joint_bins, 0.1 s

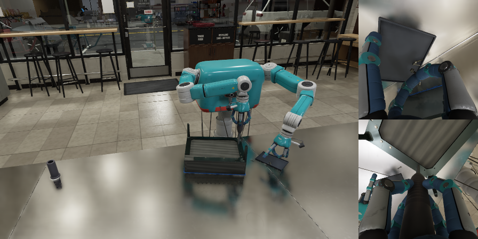R joints 87 35 -61 94 93 -101 -79, 448 -75 219, -2 2 -100, -91 41 2, 25, tips 0 -19 122, 18 0 122, 0 20 122, -19 0 122. L joints 82 33 -82 67 -81 66 58, 559 93 56, 1 -25 -97, 98 19 -4, 0, tips 0 5 110, 76 0 122, 0 -6 111, -79 0 121. Torso joints 392. Base. Camera 1484 -544 793, -89 12 -45, 15 99 -3

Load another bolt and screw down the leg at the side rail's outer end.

128 128 128 128 128 128 128 21 128 128 128 128 128 128 128 128 128 128 128 128 127 130 130 132 128 126 116 0 128 128 128 128 128 128 128 128 128 128 128 128 128 128 128 128
